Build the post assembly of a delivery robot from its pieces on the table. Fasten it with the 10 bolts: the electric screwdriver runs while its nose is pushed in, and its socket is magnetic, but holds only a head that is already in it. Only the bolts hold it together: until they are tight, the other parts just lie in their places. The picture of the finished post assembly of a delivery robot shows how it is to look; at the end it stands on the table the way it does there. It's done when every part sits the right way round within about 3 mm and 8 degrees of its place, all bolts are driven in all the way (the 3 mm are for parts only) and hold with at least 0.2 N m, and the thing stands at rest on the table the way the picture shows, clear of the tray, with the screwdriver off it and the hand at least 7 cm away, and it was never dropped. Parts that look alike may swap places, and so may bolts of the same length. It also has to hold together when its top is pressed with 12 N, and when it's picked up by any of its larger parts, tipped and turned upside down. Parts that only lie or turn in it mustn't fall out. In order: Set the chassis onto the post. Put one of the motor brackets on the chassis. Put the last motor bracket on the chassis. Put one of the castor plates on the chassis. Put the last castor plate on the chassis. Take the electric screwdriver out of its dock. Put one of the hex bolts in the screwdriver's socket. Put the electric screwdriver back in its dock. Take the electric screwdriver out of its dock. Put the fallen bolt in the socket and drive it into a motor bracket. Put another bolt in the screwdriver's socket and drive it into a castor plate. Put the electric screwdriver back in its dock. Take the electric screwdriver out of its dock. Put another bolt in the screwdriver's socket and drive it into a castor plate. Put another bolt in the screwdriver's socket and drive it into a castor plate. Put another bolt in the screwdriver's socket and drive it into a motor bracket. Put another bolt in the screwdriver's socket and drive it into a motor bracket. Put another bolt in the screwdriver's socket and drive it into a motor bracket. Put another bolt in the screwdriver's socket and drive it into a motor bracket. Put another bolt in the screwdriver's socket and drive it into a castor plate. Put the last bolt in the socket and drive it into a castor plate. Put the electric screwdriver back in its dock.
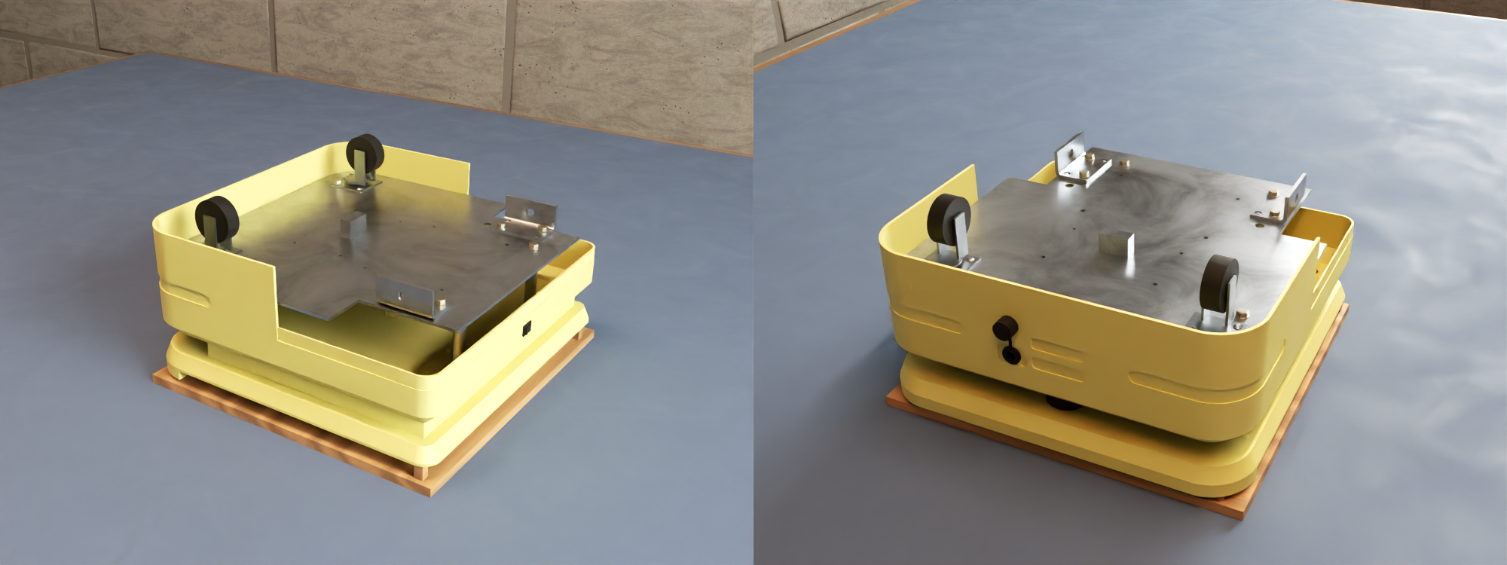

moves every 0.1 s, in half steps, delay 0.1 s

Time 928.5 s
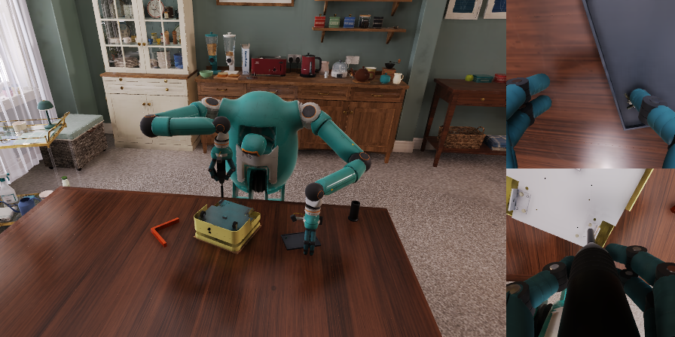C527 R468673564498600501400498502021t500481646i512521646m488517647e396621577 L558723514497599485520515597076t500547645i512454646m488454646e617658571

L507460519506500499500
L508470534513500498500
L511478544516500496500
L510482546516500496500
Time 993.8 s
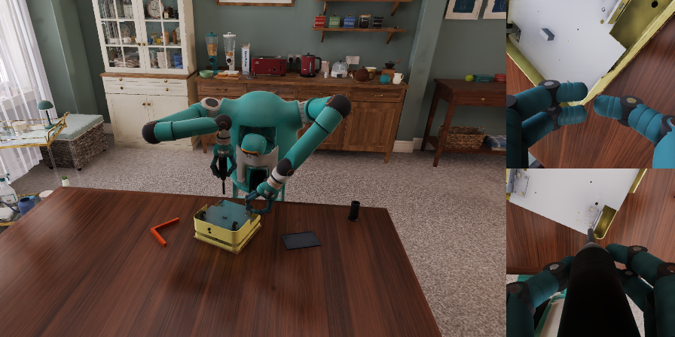C527 R469673571498600501400498502021t500481646i512522646m488517646e397628576 L498695529443582492582558504005t500511629i512489631m488489631e580592551

L471496425465474520500e421486500
L504502419464468505500e421482504
Re498492501 L538502424469468489500e430474513
L563500439478470475500e438466520
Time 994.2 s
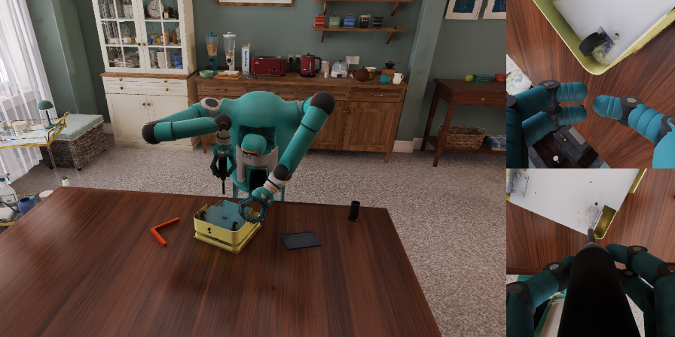C527 R469673571498600501400498502021t500481646i512522646m488517646e397628576 L494694512440570461574567504005t500511629i512489631m488489631e565589551

L572496461491476469500e462462522
L571502486502482465500e490470516
L567502499508488467500e505474513
L556508512512496471500e506482508
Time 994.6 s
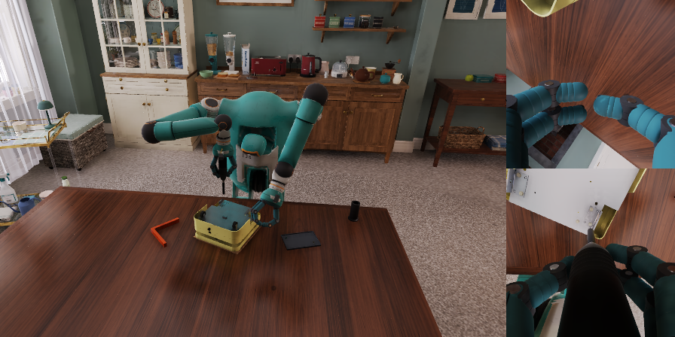C527 R469673571498600501400498502021t500481646i512522646m488517646e397627576 L510694505464579450587548513005t500511629i512489631m488489631e558582555

L549518520516500474500e506492504
L545518522516500474500e505496502
L543520527518502477500e505498502
L543534536520506478500e504508495
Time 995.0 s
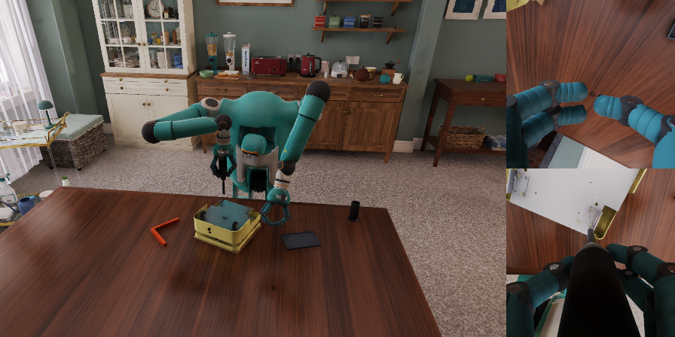C527 R469673571498600501400498502021t500481646i512522646m488517646e397627576 L521698509481589459594529518005t500511629i512489631m488489631e561580556

L542536539523510479500e509514491
L543550548528512481500e533534481
L539562554531514482500e566564471
L535562556532518484500e581582470
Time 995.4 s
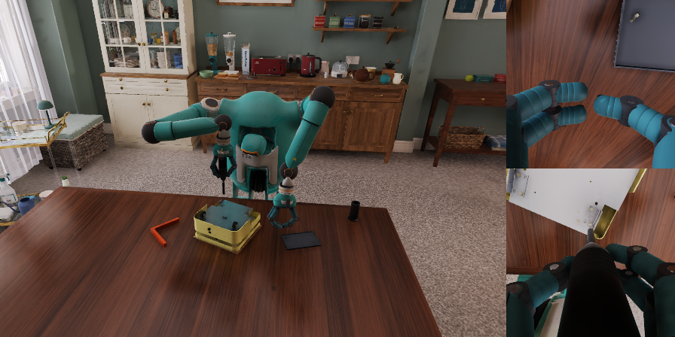C527 R469673571498600501400498502021t500481646i512522646m488517646e397627576 L531708519492597478598511515005t500511629i512489631m488489631e565584553

L531558552531516486500e571584477
L523544540522512491500e551568485
L514524522513508495500
L508514512e514522497
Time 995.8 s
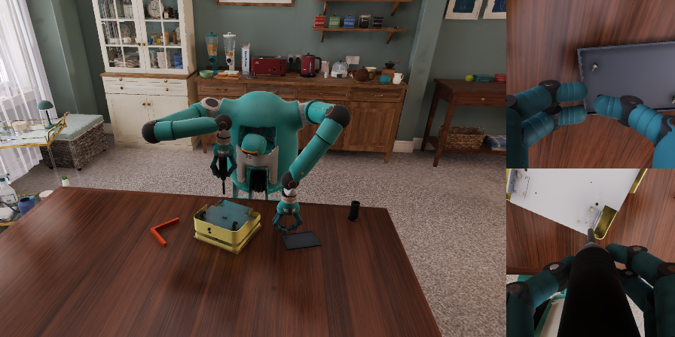C527 R469673571498600501400498502021t500481646i512522646m488517646e397627576 L537719530500600498600500506005t500511629i512489631m488489631e580601548

hold
hold
hold
hold
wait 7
